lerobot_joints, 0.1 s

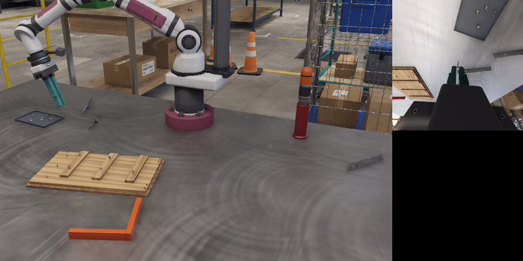R joints 62 52 71 -21 91 -11, 224 -366 854, -7 33 -94, -98 -18 1, 6. Camera 1176 582 1318, -82 -39 -41, -42 91 -1
{"j1.pos": 61.6, "j2.pos": 52.3, "j3.pos": 70.6, "j4.pos": -21.3, "j5.pos": 90.7, "j6.pos": -10.8, "grip.pos": 8}

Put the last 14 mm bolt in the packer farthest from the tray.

{"j1.pos": 59.3, "j2.pos": 52.2, "j3.pos": 73.9, "j4.pos": -18.2, "j5.pos": 97.1, "j6.pos": -12.2, "grip.pos": 0}
